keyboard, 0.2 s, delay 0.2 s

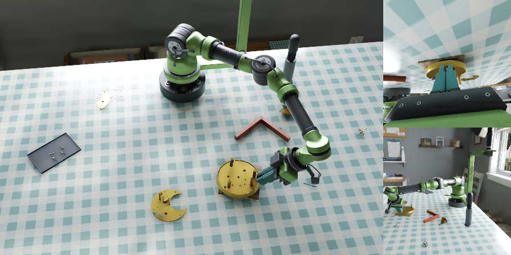R 209 1170 791, -60 79 8, -13 0 -99, 6. Camera 1974, 0 76 65, 100 0 0

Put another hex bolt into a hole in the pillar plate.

> f2 x6
